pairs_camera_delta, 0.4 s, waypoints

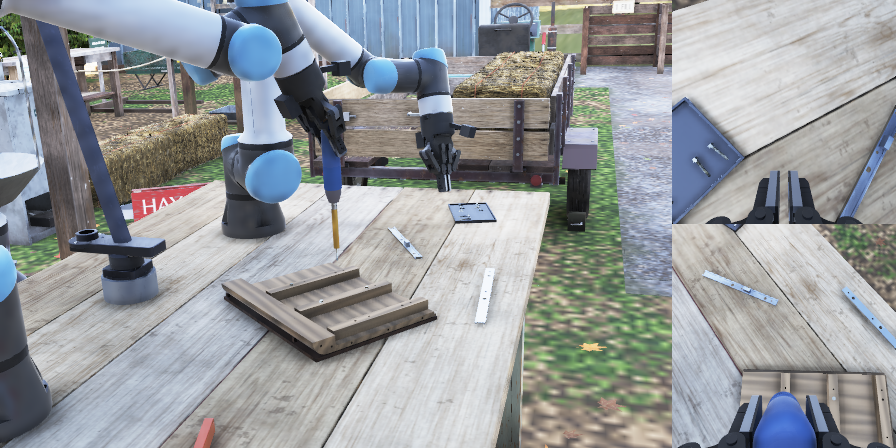R -10 -144 1302, 40 77 50, 58 22 -79, 32. L 244 -98 1686, 11 99 -3, -71 6 -70, 6. Camera 524, -5 -95 -30

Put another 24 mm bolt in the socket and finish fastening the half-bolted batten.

R: position x=-2 y=+7 z=+1 rotation rx=-1.0 ry=+0.1 rz=+0.2 grip=-10 | L: position x=+31 y=+11 z=+41 rotation rx=+10.7 ry=-26.2 rz=-1.2 grip=+2
